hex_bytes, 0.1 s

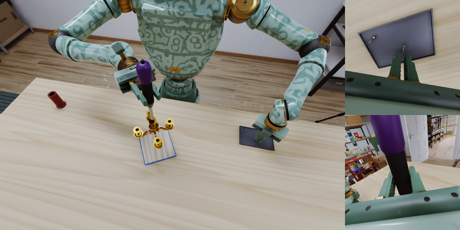R -58 346 296, 53 1 -85, -85 0 -53, 29. L 378 655 329, 0 100 -1, 75 0 -66, 8. Base. Camera 690, 0 82 57, 100 0 0

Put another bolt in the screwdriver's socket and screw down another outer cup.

800800800800800800FCB8117FF8147FD8057F9EAE800800800
